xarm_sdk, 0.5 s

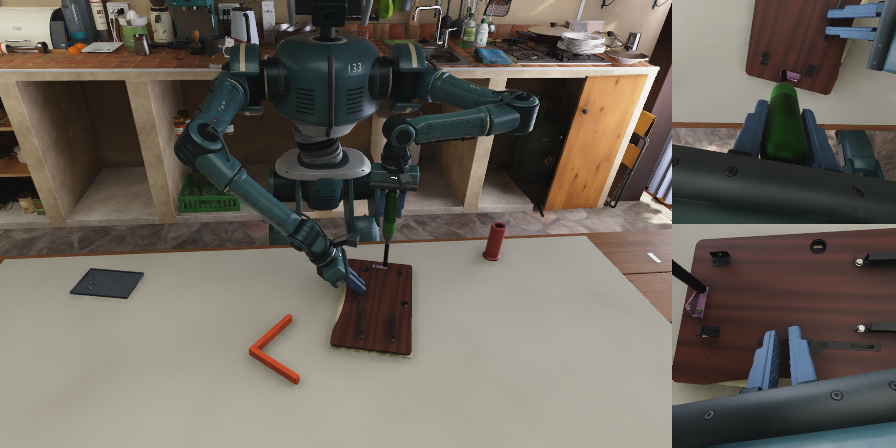R 428 51 791, 1 65 -76, 100 0 1, 12. L 345 133 953, 0 0 -100, -22 -98 0, 32. Base. Camera 1277 -111 1543, -83 10 -55, 10 99 2
right.set_servo_cartesian([428.5, 51.4, 790.8, 179.2, -40.3, 90.2])
right.set_gripper_position(90)
left.set_servo_cartesian([345.5, 133.4, 953.3, -179.9, -0.1, -12.4])
left.set_gripper_position(251)
base.move(0.0, 0.0, 0.0)

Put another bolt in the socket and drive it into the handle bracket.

right.set_servo_cartesian([428.4, 51.4, 790.8, 179.2, -40.3, 90.3])
left.set_servo_cartesian([343.1, 131.4, 952.1, -179.9, -0.3, -12.4])
left.set_gripper_position(1)
base.move(0.0, 0.1, 0.0)
